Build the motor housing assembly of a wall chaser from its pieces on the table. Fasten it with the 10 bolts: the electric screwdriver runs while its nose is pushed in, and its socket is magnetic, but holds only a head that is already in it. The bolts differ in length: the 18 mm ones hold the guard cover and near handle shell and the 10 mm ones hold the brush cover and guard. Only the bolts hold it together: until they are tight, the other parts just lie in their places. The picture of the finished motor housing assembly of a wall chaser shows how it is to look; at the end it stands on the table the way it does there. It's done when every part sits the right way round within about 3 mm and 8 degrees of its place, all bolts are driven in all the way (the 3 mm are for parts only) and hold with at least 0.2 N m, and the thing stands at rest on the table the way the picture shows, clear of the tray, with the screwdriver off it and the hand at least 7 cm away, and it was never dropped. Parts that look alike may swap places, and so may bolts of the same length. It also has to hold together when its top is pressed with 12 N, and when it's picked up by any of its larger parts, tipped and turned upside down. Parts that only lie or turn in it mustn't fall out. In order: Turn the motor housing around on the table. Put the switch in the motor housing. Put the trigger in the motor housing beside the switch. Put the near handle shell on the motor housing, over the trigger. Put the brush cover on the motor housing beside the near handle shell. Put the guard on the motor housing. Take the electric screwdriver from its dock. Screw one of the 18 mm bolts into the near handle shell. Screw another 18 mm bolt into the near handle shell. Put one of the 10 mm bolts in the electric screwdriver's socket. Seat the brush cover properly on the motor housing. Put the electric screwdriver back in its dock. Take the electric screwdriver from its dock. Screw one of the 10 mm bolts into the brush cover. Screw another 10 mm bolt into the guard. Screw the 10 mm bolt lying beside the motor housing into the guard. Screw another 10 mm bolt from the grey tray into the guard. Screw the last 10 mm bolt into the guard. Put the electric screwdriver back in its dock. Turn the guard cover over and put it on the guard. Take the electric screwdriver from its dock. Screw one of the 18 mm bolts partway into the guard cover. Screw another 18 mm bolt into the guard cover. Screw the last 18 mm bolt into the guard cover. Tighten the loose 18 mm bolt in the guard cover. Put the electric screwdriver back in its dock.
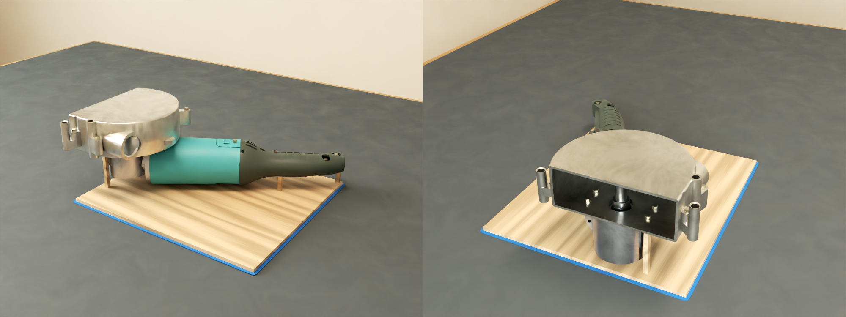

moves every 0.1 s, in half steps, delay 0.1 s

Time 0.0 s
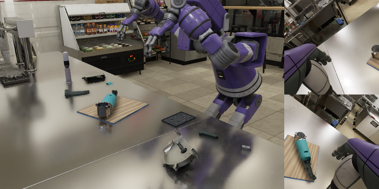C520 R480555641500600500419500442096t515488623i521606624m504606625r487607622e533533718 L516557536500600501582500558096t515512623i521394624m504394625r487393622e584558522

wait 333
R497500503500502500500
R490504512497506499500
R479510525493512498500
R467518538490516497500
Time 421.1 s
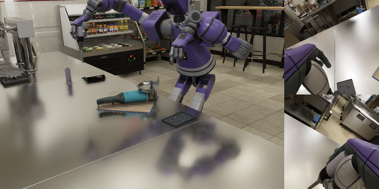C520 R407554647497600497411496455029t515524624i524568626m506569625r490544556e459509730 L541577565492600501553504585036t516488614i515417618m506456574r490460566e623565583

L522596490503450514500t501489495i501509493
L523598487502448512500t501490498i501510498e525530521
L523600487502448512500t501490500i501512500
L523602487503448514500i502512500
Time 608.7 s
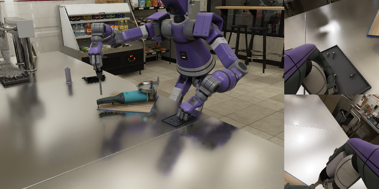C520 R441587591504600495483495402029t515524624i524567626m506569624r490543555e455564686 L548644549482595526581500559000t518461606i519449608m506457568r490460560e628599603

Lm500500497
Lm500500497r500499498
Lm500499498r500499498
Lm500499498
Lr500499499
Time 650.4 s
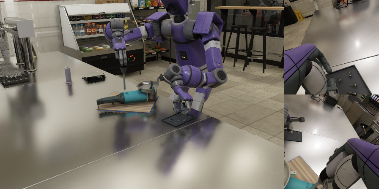C520 R473583601506600497510497401029t515524624i524567626m506569625r490543556e453566692 L544635545481595475429504570005t517468606i518438608m506457574r490460566e601609606

R498504501
hold
hold
R501498502
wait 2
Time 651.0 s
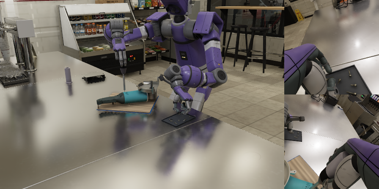C520 R473584601506600497510497401029t515524624i524567626m506569625r490543556e453566693 L544635545481595475429504570005t517468606i518438608m506457574r490460566e601609606

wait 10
Rt502530490
hold
R499498498
R497496499t503530490
hold
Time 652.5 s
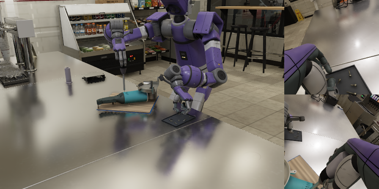C520 R473584601506600497510497401029t515524624i524567626m506569625r490543556e453567693 L544635545481595475429504570005t517468606i518438608m506457574r490460566e601609606

R498498501
R500500500
R500500500
R500500500
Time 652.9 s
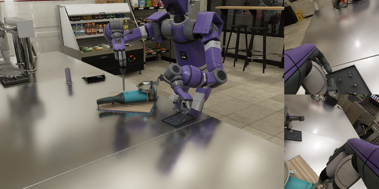C520 R472584601506600497510497401029t515524624i524567626m506569625r490543556e453566693 L544635545481595475429504570005t517468606i518438608m506457574r490460566e601609606

R500502500
hold
R500498500i497483494
hold
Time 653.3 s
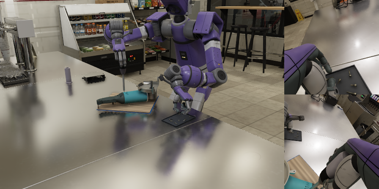C520 R472584601506600497510497401029t515524624i524567626m506569625r490543556e453567693 L544635545481595475429504570005t517468606i518438608m506457574r490460566e601609606

Rt504530490
hold
hold
Rt503530490
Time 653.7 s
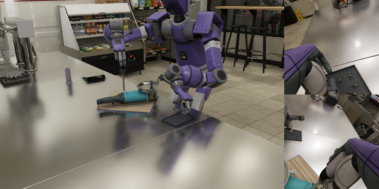C520 R472584601506600497510497401029t515524624i523567626m506569624r490543556e453567693 L544635545481595475429504570005t517468606i518438608m506457574r490460566e601609606

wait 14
Ri498484495
hold
hold
hold
hold
hold
hold
hold
Rt502530490
hold
hold
hold
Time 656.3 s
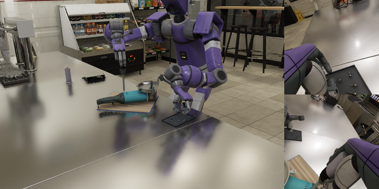C520 R472584601506600497510497401029t514524624i523567626m506569624r490543556e453567693 L544635545481595475429504570005t517468606i518438608m506457574r490460566e601609606

hold
hold
Rt503530490
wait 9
Rt504530490
hold
hold
hold
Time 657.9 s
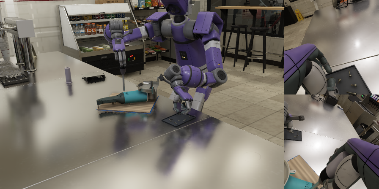C520 R472584601506600497510497401029t515524624i523567626m506569624r490543556e453567693 L544635545481595475429504570005t517468606i518438608m506457574r490460566e601609606

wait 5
R500496500t503530490
R500494500
hold
R503494501
R503496501
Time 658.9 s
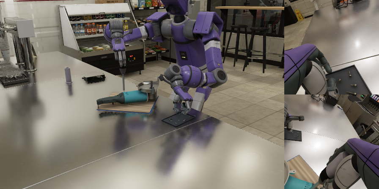C520 R472584601506600497510497401029t515524624i523567626m506569624r490543556e453566692 L544635545481595475429504570005t517468606i518438608m506457574r490460566e601609606

hold
hold
hold
Rm500487495
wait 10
R503498501
hold
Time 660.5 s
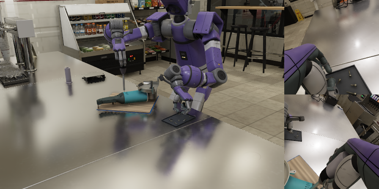C520 R473584601506600497510497401029t515524624i523567626m506569624r490543556e453567692 L544635545481595475429504570005t517468606i518438608m506457574r490460566e601609606

R503498501
hold
R501500502
hold
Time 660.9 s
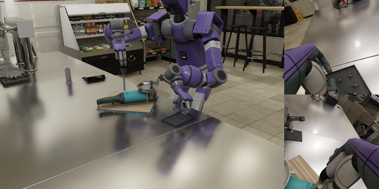C520 R473584601506600497510497401029t515524624i523567626m506569624r490543556e453567693 L544635545481595475429504570005t517468606i518438608m506457574r490460566e601609606

R500500500
R500502500
hold
R498500501
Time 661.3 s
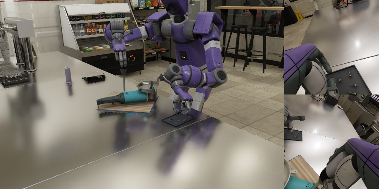C520 R473585601506600497510497401029t515524624i523567626m506569624r490543556e453567693 L544635545481595475429504570005t517468606i518438608m506457574r490460566e601609606

hold
hold
R500500500
hold
hold
